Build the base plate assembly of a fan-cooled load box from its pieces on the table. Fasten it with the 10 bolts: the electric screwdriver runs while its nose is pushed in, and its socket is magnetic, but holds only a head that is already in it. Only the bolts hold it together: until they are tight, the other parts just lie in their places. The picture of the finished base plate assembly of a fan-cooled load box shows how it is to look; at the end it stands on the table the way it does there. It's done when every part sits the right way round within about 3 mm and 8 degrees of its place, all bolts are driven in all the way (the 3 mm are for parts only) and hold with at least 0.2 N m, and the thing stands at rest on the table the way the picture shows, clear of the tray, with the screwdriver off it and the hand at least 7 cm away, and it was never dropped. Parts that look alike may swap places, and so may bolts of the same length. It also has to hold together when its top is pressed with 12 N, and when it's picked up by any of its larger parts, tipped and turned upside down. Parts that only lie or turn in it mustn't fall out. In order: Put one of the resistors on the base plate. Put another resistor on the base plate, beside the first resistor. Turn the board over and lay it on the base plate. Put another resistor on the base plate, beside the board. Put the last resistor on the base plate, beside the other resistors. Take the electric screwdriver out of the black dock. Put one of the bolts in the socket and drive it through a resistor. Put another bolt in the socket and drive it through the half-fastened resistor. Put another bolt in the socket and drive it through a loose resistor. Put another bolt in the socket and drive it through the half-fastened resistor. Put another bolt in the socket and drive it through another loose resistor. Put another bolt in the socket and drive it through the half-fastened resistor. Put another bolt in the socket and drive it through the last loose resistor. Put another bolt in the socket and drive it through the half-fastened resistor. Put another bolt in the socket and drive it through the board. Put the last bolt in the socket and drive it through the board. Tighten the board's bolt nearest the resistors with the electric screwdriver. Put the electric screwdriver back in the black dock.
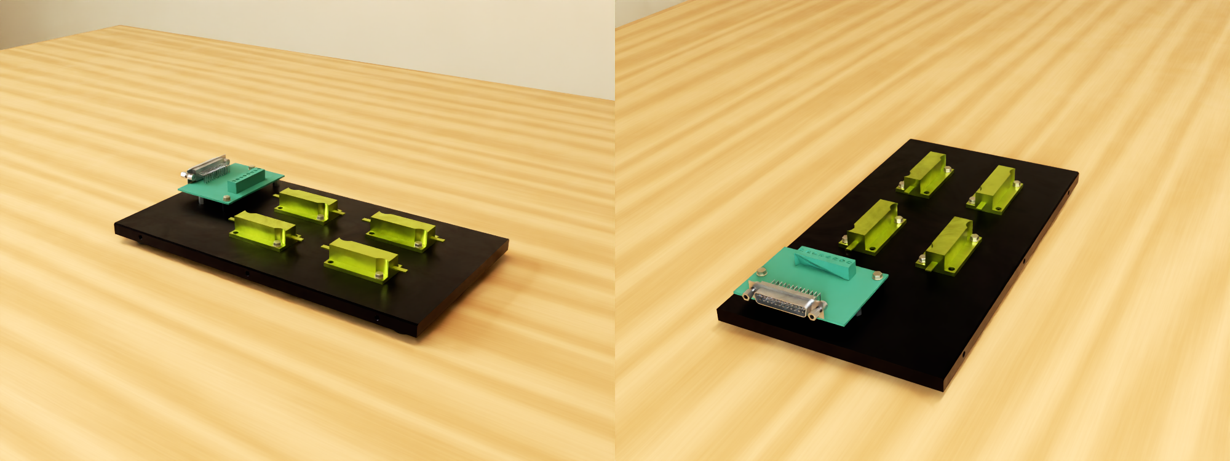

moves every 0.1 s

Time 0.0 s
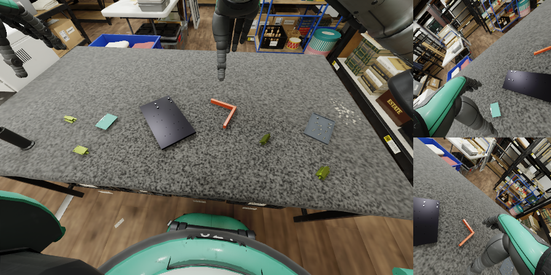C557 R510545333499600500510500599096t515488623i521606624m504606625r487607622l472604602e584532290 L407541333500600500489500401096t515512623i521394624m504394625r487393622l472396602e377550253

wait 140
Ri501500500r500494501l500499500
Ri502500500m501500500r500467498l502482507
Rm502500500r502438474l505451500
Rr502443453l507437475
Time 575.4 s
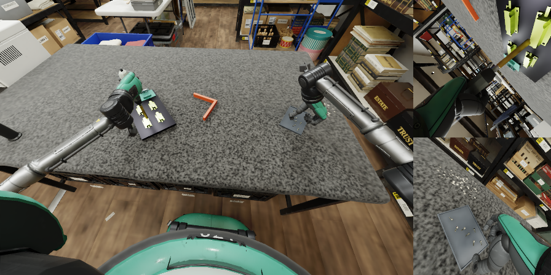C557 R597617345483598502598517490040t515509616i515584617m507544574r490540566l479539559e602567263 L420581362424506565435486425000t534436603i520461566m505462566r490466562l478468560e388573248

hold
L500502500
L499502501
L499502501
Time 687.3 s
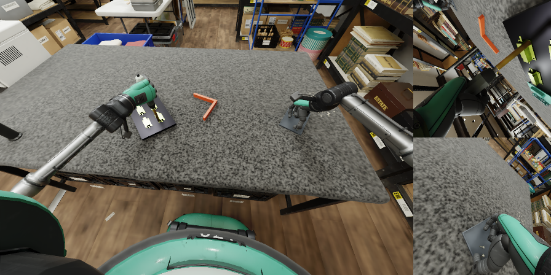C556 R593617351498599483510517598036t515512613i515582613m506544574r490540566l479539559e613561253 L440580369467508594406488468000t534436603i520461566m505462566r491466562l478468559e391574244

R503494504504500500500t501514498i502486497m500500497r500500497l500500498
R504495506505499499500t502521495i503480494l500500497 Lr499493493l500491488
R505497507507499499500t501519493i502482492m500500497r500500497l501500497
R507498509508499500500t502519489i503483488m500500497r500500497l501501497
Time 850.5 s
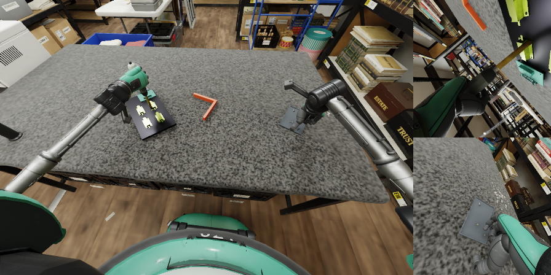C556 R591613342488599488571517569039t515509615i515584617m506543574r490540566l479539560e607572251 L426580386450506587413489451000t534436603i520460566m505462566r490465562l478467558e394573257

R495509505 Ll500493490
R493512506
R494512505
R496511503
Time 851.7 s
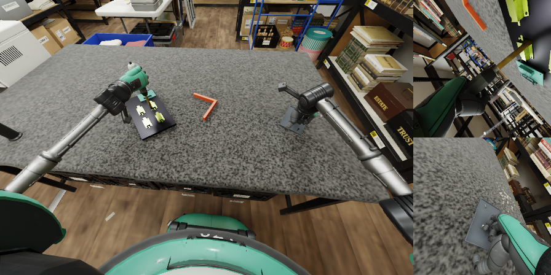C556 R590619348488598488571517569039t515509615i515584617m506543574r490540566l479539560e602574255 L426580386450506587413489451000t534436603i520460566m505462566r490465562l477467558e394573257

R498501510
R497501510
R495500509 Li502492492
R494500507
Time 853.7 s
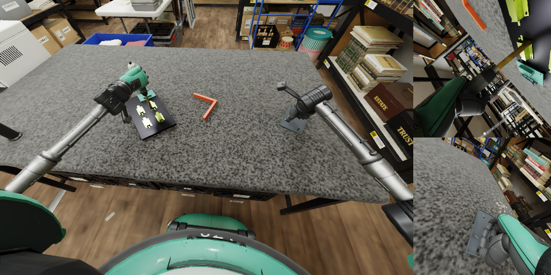C556 R590616353491599506570502572000t518542601i520554602m506543567r490540560l479539554e604574251 L426580386451506587413489451000t534436603i520460566m506462566r490465561l478467558e394573257

R515504498513499511500t502510495i502490497m500500497r500501497l500501498
R511504499510499510500m500500497l500501498 Lr499493492
R507503500507499507500t499493504i499505505m500500506r500499505l500499505
R503502500i499505504r500499506l500499505
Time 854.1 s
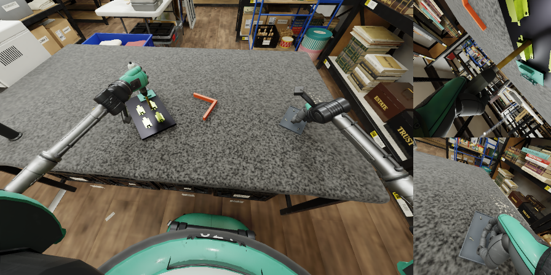C556 R594617353479596520568500573000t518542603i519553604m507543565r491541558l479540553e609573242 L426579386451506587413489451000t534436603i520460566m506462566r490466561l478467558e394573257

R501501500501500502500
Rl500500502
Rm500500502r500500502l500500502 Lm499492493l500493490
Rm500500502
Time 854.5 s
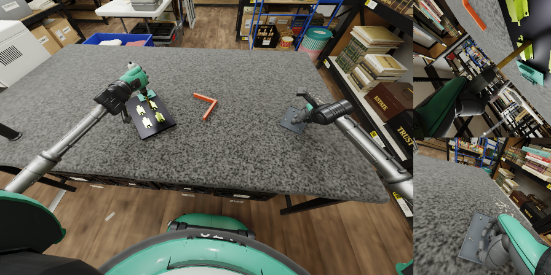C556 R595617353477595521568500573000t517535607i518558608m507543572r490540564l479539558e610573241 L426579386451506587413489451000t534436603i520460566m505462566r490466561l478467559e394573257

Rm500500502r500500502l500500502
Rm500501502
hold
Lr500493493
hold
Lm500492493
Ll501493490
hold
Lm501492493
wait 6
Lr499493493
Lm499492493
hold
hold
hold
Li502492492
R499501502500501500500
R497503504500504499500
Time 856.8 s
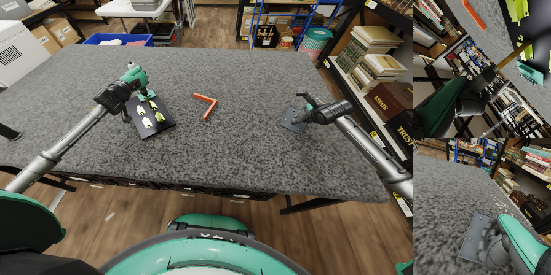C556 R595617353477595521568500573001t517535607i518558608m507544574r490540566l479539560e610573241 L426579386450506587413489451000t534436603i521460566m505462566r490465561l478467559e394573257

R494505506500508499500 Li501492492
R491508508500512500500
R490509508500513500500 Lm501492493
R492511506500511500500
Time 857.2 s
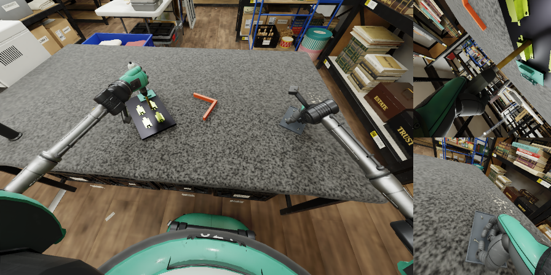C556 R592620356481595524578500563001t517535607i518558608m507544574r490540566l479539560e604577245 L426579386450506587413489451000t534436603i521461566m505462566r490465561l478467559e394573257

R495510504
R498508502500503500500
R499504501
Li500492492
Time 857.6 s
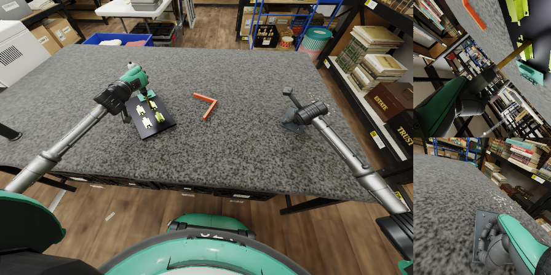C556 R591623357482595526582500558001t517535607i518558608m507544574r490540566l479539560e601579247 L426579386451506587413489451000t534436603i521461566m506462566r490466561l478467559e394573257

hold
Lm499492494
hold
R500501501
hold
R500501501 Li501492493m500493493
R500502501
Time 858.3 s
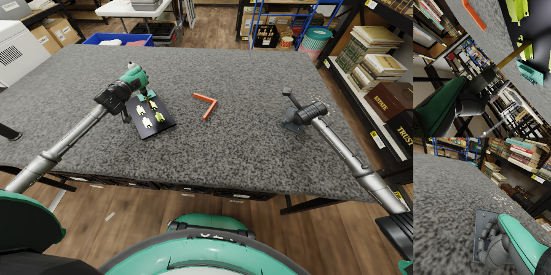C556 R591623357482595526582500558001t517535607i518558608m507544574r490540566l479539560e601579247 L426579386450506587413489451000t534436603i520460566m505461566r490465561l478467559e394573257

hold
R500503501 Lr500492494
hold
Ri500499500
Lr499493493l500493489
Rt500503499i500497499m500500498r500500498l500501498
R500502500i500496498m500500497r500500497l501500497 Lm501493493
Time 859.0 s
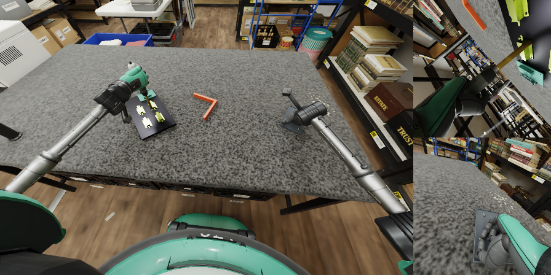C556 R591624357482595526582500558000t518537606i519557607m507544573r490540565l479539559e601579247 L426579386450506587413489451000t534436603i520460566m505462566r490465562l477467559e394573257

hold
R500501501t500502499m500500497r500500497l501500497
Ri500499500m500500497r500500497
Rm500500497l500500498
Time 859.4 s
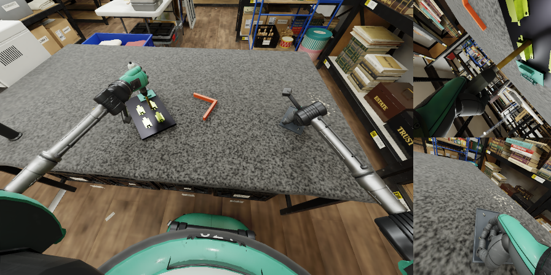C556 R591624357482595525582500558000t518539604i519554606m507544569r491540561l479539555e601579247 L426579386450506587413489451000t534436603i520460566m506462566r490465562l477467559e394573257

R500501501t500501500i500499500m500500497r500500497l500500498
Rt500501500i500499500m500500497l500500498 Lm500493493
Rt500502500m500500497r499501498l500501498
R500502500i500498500
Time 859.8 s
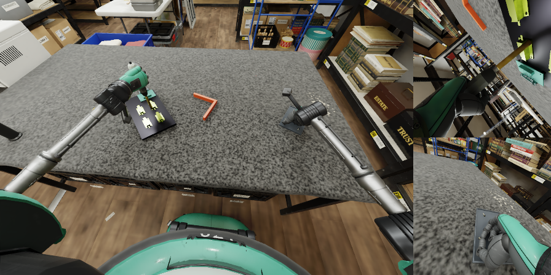C556 R591624357482595526582500558000t518540605i519554606m507544566r490540558l479540553e601579247 L426579386451506587413489451000t534436603i520460566m506462566r490465562l477467559e394573257

Rm500501498l500501499 Li502492492
Rr500502499l500501499
hold
Rt500502499 Lm499493493r499493492
Li501492492
Ll501493489
hold
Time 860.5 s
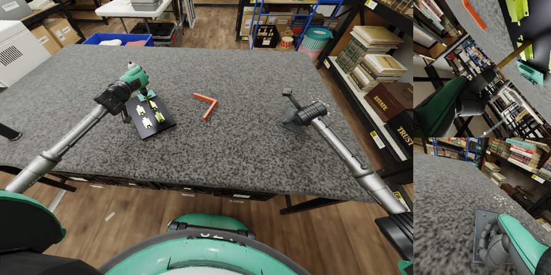C556 R591624357482595526582500558000t518540605i519553607m507545564r490542557l478541552e601579247 L426579386450506587413489451000t534436603i521461566m505462566r490466561l478467558e394573257

hold
Li500492492
hold
Re458532494
Lm500492493r500493493
R500504497i500498499
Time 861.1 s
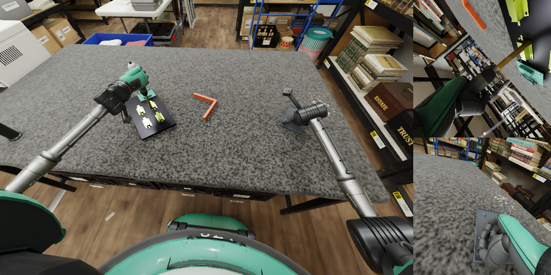C556 R591624357482595526582500558000t518540605i519553607m507545564r490542557l478541552e591587245 L426579386451506587413489451000t534436603i520460566m505462566r491466561l478467558e394573257

Li501492493
Lm501492493
R500501501
R499500501
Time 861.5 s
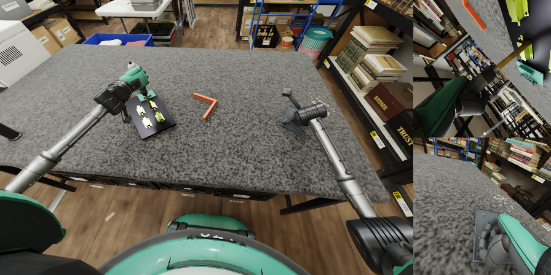C556 R591624357482595526582500558000t518540605i519553607m507545564r490542557l478541552e591587245 L426579386451506587413489451000t534436603i520460566m506462566r491465561l478467558e394573257

R499498501
R500495502
R501493502
R501491501
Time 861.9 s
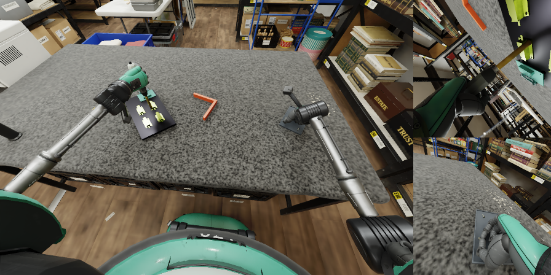C556 R591622357482595526582500558000t518540605i519553607m507545564r490542557l478541552e591587246 L426579386451506587413489451000t534436603i520460566m506462566r491465561l478467558e394573257

R500492500
R500494501 Lm499492493
hold
hold
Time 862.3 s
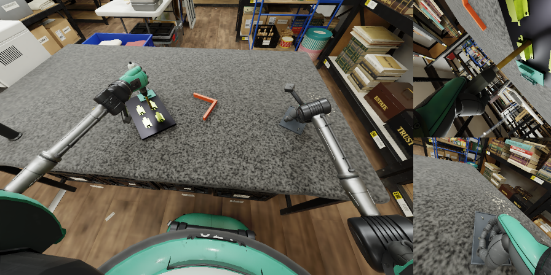C556 R591620357482595526582500558000t518540605i519553607m507545564r490542557l478541552e591587246 L426579386450506587413489451000t534436603i520460566m505462566r491465561l478467558e394573257

Lr499493493
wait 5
Ll500493490
Lm501492494
hold
R499500500t500503499i500497498
R498497500500499501500r500501499 L501505499
R496493500501499502500m500500499l500501499 L501503499
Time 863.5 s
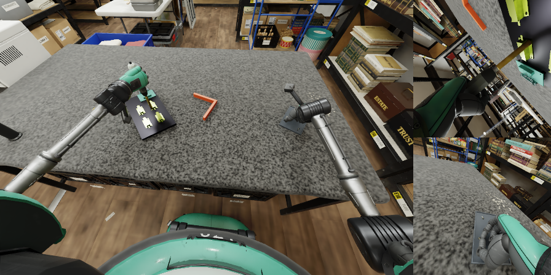C556 R590619357482595526581500558000t518540605i519553607m507545564r490542557l478541552e591587246 L426579386450506587413489451000t534436603i520460566m506461566r490465561l477467559e394573257

R493486500504497506500i501497498 L502500498
R488479498507495510500 L502497498m500493493
R480474496511493516500 L503492498i502492492
R473472495514491520500m500500499 L504486498r499492494
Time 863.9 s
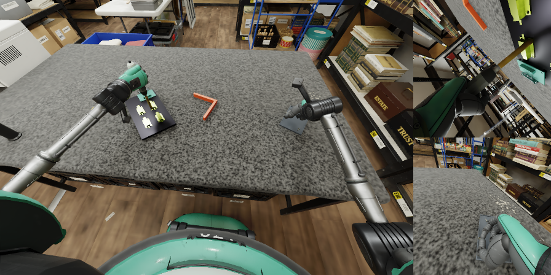C557 R584616353468589532577505563000t518540605i520553607m507545563r490543557l478542551e592592238 L425583381450506586414488451000t534436603i520460566m506461566r490465561l478467559e393577252

R470476494517489524500r499500499 L509476498501501499500
R469480494518488526500 L514470496500502499500m499493493
R469486494518488527500 L520466495500504499500r499493493
R468489494518488526500 L525463495499505499500i500492492
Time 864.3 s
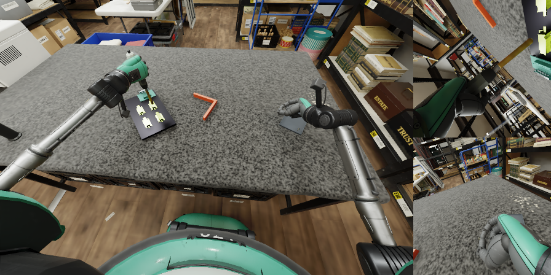C557 R570607351436564543563512577000t518540605i520553607m507545562r489543556l478542551e591595229 L430572380453504588412489453000t535436603i521460566m505462566r490465562l478467559e390572255

R467490493519488526500 L533463495499506499500
R467488492519488527500 L541465494500507499500
R468485494518488527500 L546469491500509499500
R469484496518488526500t501503499 L548472489499509500500
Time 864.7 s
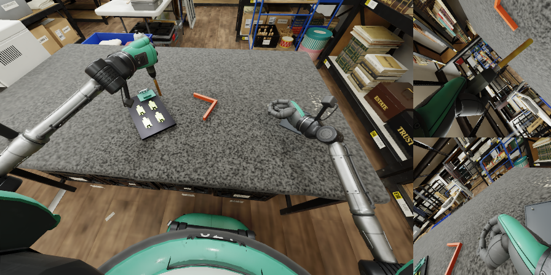C557 R556600348412525541544511589000t518540605i520553607m507545562r489543556l478542551e589596222 L446558378461505592408490462000t534436603i520460566m505462566r490465562l478467559e391568262

R468483497517488526500 L546474488499509500500l501493489
R466484497517488525500 L544476489500510499500
R463485498515489521500i500496498 L544478490500510499500m500493493
R462488500512489516500e469506517 L546478491500510500500
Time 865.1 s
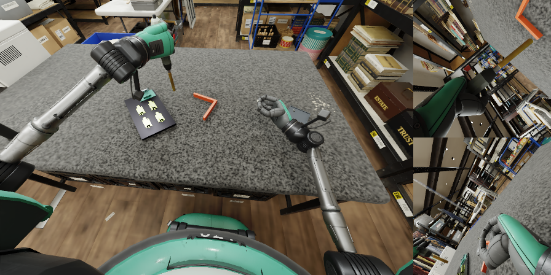C557 R542592346405486527527501596000t518541605i519553607m507545562r489543556l478542551e574602226 L465549374473505596404490474000t534436603i520460566m505462566r490465562l478467559e395567269

R466493502507490511500e489500517 L548479491499510500500r500493492
R473497503503491506500e501497516 L548481491499510499500
R481499503501494503500 L550486490499510499500
R487499502500496500500 L552489489500510500500
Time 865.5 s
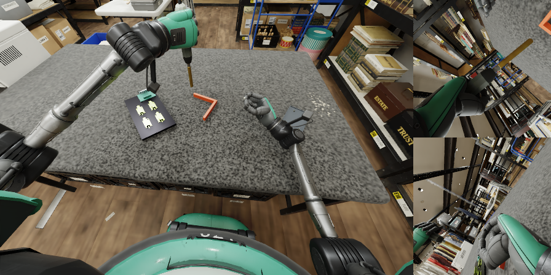C557 R531590347404475514516497599000t518540605i519553607m507545562r489543556l478542551e571601232 L485542371486505599401490487000t534436603i520460566m505462566r491465561l478467558e403567278

R492500501500498500500 L554493488500510500500
L554494488500511500500r499493493
L553495490499511499500
L551494491499511499500
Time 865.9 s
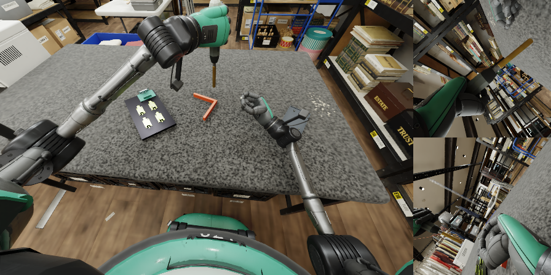C557 R529590347404474513514497599000t518540605i519553607m507545562r489543556l478542551e570601233 L507539366500504600401490501000t534436603i520460566m505462566r491465561l478467558e415568286

L550495491499510500500e531499515
L549496490500510500500l500493490
L541502491500509500500
L531507493500507500500
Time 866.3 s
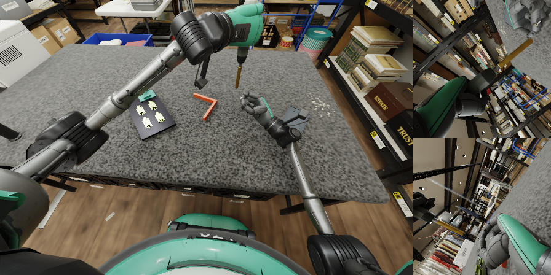C557 R529590347404474513514497599000t518540605i519553607m507545562r489543556l478542551e570601233 L527538363513504599401490514000t534436603i520460566m505462566r491465561l478467558e427567291

L519511497499505500500
L511512499r499493493
L505511500
L502508500
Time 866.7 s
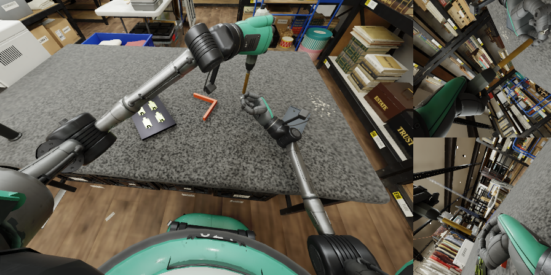C557 R529590347404475513514497599000t518540605i519553607m507545562r489543556l478542551e570601233 L533543362517505598402490518000t534436603i520460566m505462566r491465561l478467558e430569291

hold
L500501500
hold
hold
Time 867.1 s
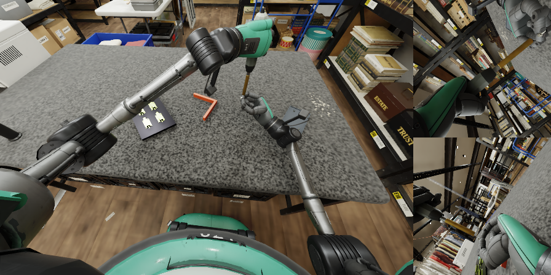C557 R529590347404475513514497599000t518540605i519553607m507545562r489543556l478542551e570601233 L533544362518505598402490518000t534436603i520460566m505462566r491465561l478467558e430569291

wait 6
Rt500503499 Lm501493493
hold
hold
hold
Lm500493493
Li501492493
Lm499493493
hold
hold
R501498500500495500500
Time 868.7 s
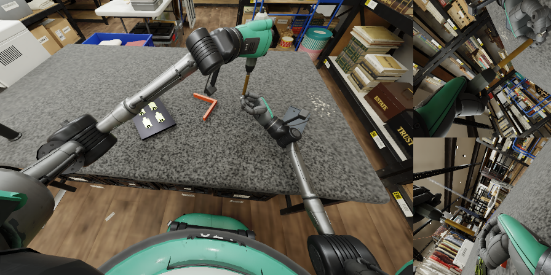C557 R529590347404475513514497599000t518541606i519553607m507545562r489543556l478542551e570601233 L533544362518505598402490518000t534436603i520460566m505462566r491465561l478467558e430569291

R503496501500488500500
R505496502500482500500
R503497502500480500500
R502498501500485499500
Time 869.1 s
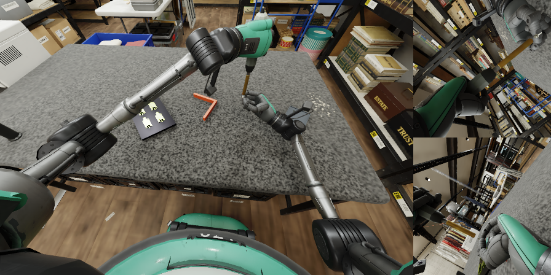C557 R530589347404474492493497600000t518541606i519553607m507545562r489543556l478542551e575598243 L533544363518505598402490518000t534436603i520460566m505462566r491465561l478467558e430569291

R500498500500492499500
hold
hold
hold
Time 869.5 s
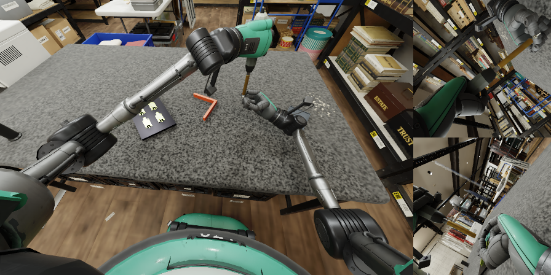C557 R530589347404475486486497599000t518541606i519553607m507545562r489543556l478542551e576596246 L533544362518505598402490518000t534436603i520460566m505462566r491465561l478467558e430569291

Li500492492r499493494
Lm500492494
hold
hold
hold
Lr499493493
Lm500493493
hold
hold
Li501492492
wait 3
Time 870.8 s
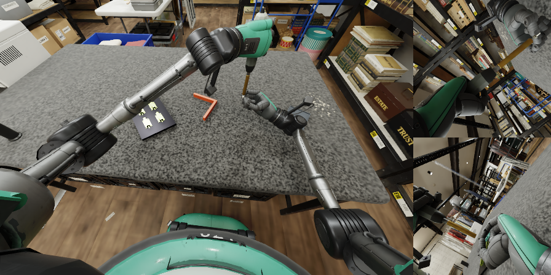C557 R530589347404475486486497599000t518541606i519553607m507545562r489543556l478542551e576596246 L533544362518505598402490518000t534436603i520460566m506461566r490465562l478467559e430569291

hold
R500499500
R500497500
R499495500
R499495500
R500497500 Li501492492
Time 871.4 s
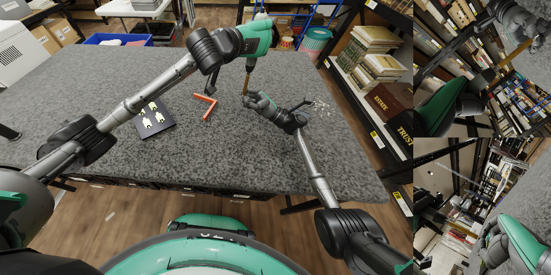C557 R530587347404475486486497599000t518541606i519553607m507545562r489543556l478542551e576596246 L533544362518505598402490518000t534436603i520460566m506461566r490465562l478467559e430569291

R500497500
R500497500
hold
hold
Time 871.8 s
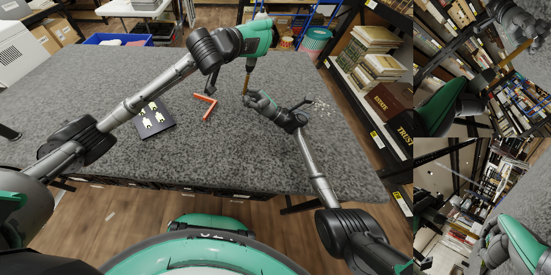C557 R530587347404475486486497599000t518541606i519553607m507545562r489543556l478542551e576596246 L533544362518505598402490518000t534436603i520460566m506461566r490465562l478467559e430569291

Lr500493492
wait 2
Lm500493493
R500499500
R500499501
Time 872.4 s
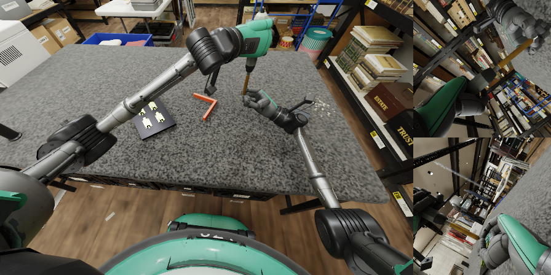C557 R530587347404475486486497599000t518541606i519553607m507545562r489543556l478542551e576596246 L533544362518505598402490518000t534436603i520460566m506462566r491465561l478467558e430569291

Lr499493493
R499499500500498500500
R499499499
R499499498500497500500
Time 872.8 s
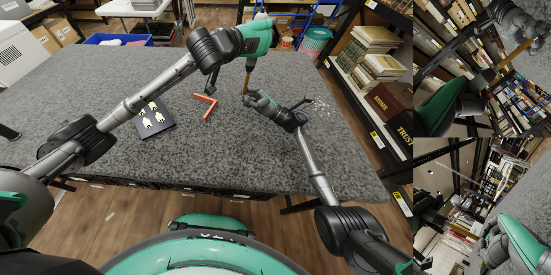C557 R530586348405475484484497599000t517541606i519553607m507545562r489543556l478542551e576595248 L533544363518505598402490518000t534436603i520460566m506462566r491465561l478467558e430569291

R500499498 Lm499493493
R501499498501497500500
R501499499
R501499501500497500500
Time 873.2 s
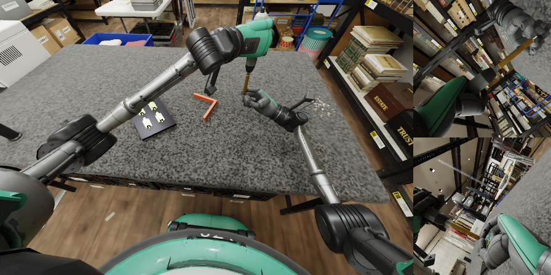C557 R530586347405475481481497598000t517541606i519553607m507545562r489543556l478542551e577595249 L533544362518505598402490518000t534436603i520460566m505462566r491465561l478467558e430569291

R500499502500497500500
R499499501500497500500
R498499500500498500500
R498499499500498500500
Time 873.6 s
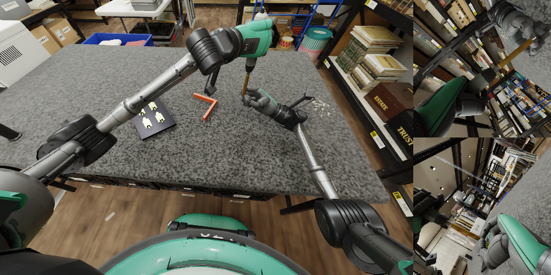C557 R530586347406475477477497597000t518541606i519553607m507545562r489543556l478542551e577593251 L533545363518505598402490518000t534436603i520460566m505462566r491465561l478467558e430569291

R499499499500497500500 Lm500493493r499493493
R499499498
R500499499500498500500
R501500499500498500500
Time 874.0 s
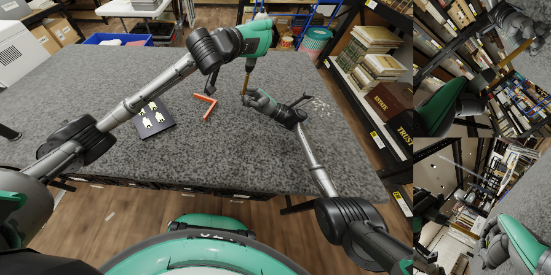C557 R530586347407475474474497597000t518541606i519553607m507545562r489543556l478542551e577593252 L533545362518505598402489518000t534436603i520460566m505462566r490465561l478467558e430569291

R501499500500498500500 Li502492493m500493493
R500499501
R500500501
R499502500
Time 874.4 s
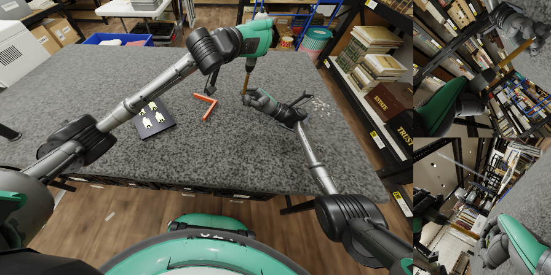C557 R530586347407475473473497596000t518540606i519553607m507545562r489543556l478542551e577592254 L533544363518505598402490518000t534436603i521460566m505462566r490465561l478467558e430569291

hold
R500501499 Li500492492
Ll500494490
hold
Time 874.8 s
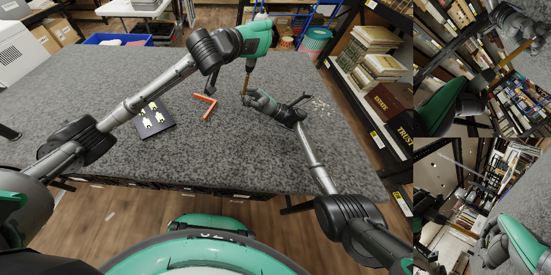C557 R530587347407475473473497596000t518540606i519553607m507545562r489543556l478542551e577592253 L533545362518504598402490518000t534436603i520460566m505462566r490465561l478467558e430569291

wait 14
Ll501493490
Rt500503498
Lr499492494
hold
hold
hold
Lr499493493
hold
Li500492493
R500500500i501497498
Rt500501499i500499499
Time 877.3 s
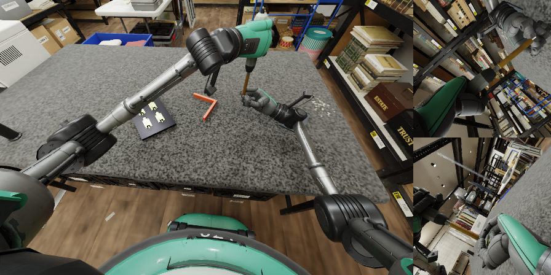C557 R530587347407475473473497596000t518540606i519553607m507545562r489543556l478542551e577592254 L533545362518504598402490518000t534436603i520460566m505462566r490465562l478467559e430569291

Rt500499500i500501500
Ll499491489
Rt500498500i500502500
Rt500498500 Li501492492
Rt500499500i500502500m500499503r500499502l500499502
